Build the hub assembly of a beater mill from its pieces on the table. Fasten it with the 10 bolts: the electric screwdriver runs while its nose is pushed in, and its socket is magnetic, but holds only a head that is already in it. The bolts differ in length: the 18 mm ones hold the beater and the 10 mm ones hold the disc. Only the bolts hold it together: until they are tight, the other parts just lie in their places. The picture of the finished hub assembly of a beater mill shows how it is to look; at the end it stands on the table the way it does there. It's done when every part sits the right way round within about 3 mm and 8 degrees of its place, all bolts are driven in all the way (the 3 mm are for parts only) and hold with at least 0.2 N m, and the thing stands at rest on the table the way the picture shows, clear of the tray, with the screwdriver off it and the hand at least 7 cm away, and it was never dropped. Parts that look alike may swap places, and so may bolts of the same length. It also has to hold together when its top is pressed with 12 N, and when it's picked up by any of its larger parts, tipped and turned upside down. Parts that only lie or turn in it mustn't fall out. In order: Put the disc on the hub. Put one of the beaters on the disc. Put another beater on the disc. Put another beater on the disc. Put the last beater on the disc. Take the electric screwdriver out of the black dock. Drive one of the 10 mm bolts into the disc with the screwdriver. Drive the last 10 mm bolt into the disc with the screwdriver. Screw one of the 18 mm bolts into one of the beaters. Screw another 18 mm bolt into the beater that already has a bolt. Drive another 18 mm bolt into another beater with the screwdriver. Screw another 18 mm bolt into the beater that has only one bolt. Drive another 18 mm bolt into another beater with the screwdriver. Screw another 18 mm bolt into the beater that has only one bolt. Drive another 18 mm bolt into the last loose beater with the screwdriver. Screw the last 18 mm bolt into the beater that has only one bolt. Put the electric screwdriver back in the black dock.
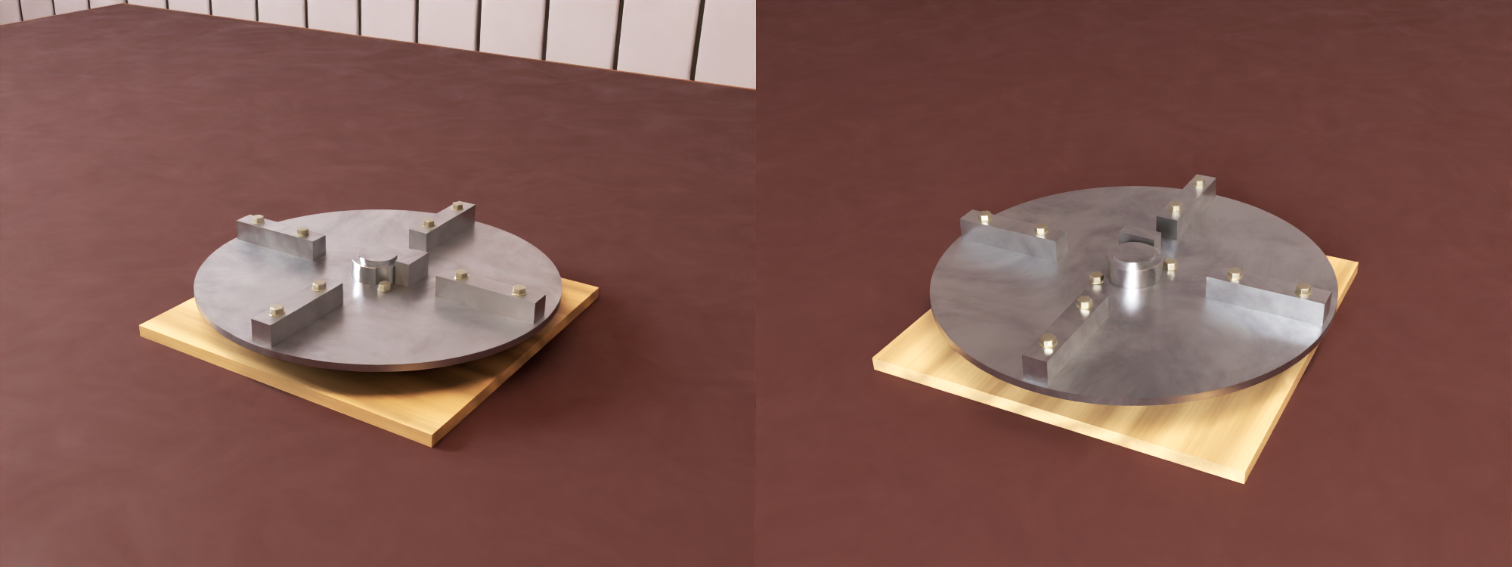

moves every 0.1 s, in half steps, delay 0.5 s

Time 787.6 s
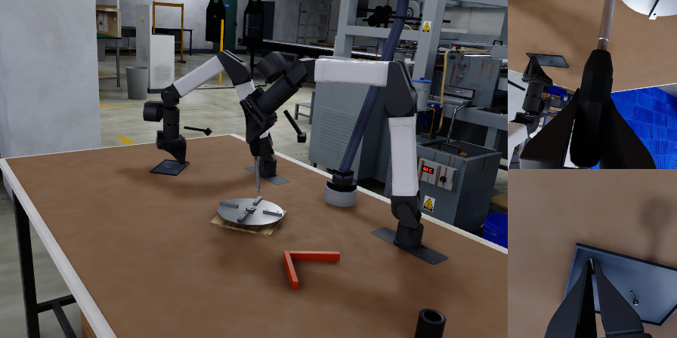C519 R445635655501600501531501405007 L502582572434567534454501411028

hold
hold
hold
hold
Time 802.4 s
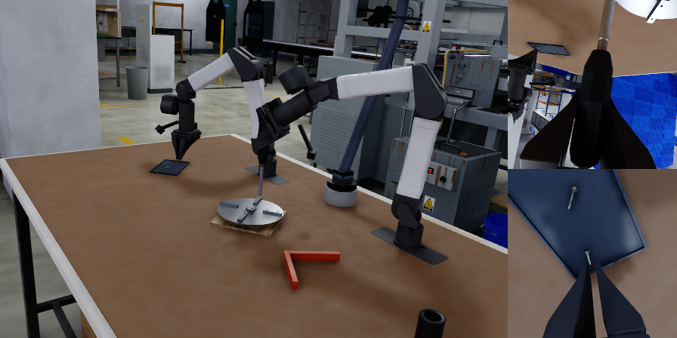C519 R441631655501600500411501546009 L509586569424553538455500411028

hold
hold
hold
hold
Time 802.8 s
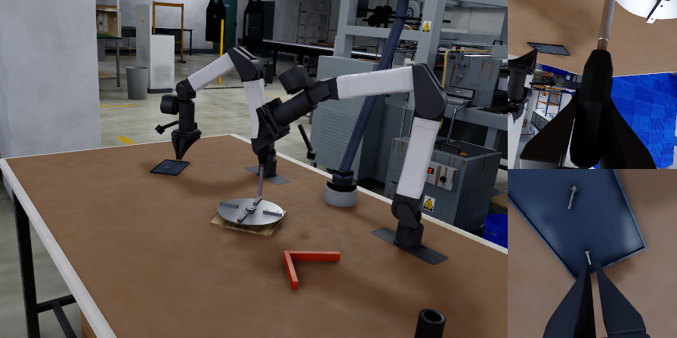C519 R441631655501600500411501546009 L509586569424553538455500411028

hold
hold
hold
hold
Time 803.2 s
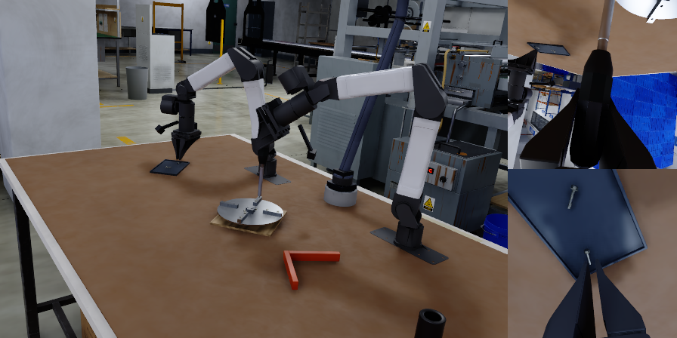C519 R441631655501600500411501546009 L509586569424553538455500411028

hold
hold
hold
hold
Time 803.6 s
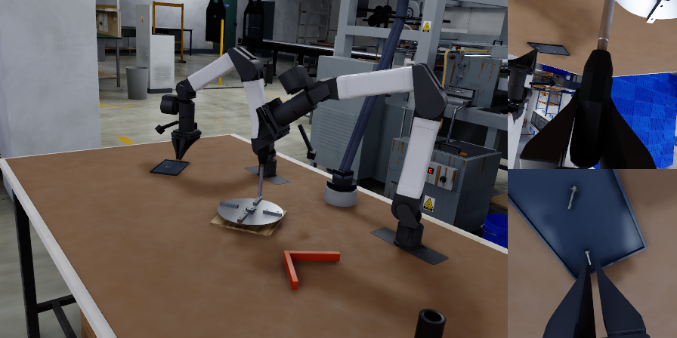C519 R441631655501600500411501546009 L509586569424553538455500411028

hold
hold
hold
hold
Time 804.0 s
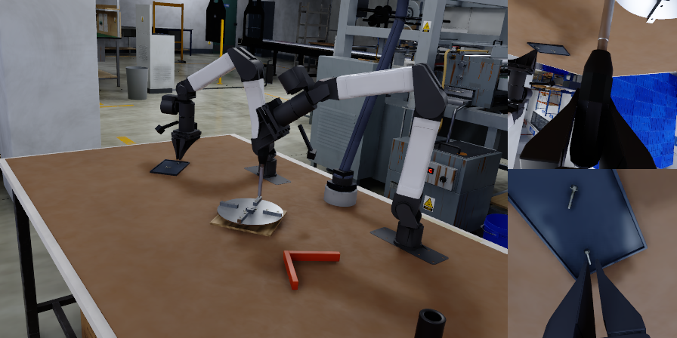C519 R441631655501600500411501546009 L509586569424553538455500411028

R501500498501502503500 L511522497497500489500
R505508496504502502500 L523564483488500476500
R508516493503500499500 L538598475481500463500
R509526496501500498500 L553626469477500454500
